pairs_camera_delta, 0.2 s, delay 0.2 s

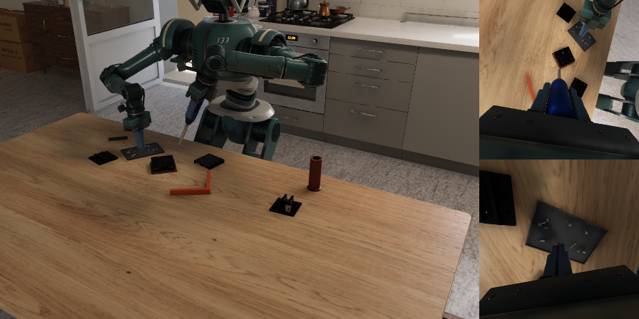R -379 -57 1794, 6 90 42, 44 -40 80, 2. L -150 -156 1498, -38 68 63, 43 -48 77, 35. Base. Camera 1551, 0 -89 -45

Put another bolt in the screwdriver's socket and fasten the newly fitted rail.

R: position x=+3 y=+1 z=-15 rotation rx=-10.0 ry=-29.9 rz=-23.2 grip=-2 | L: position x=-72 y=-5 z=+62 rotation rx=+0.0 ry=-0.1 rz=+0.3 grip=-35
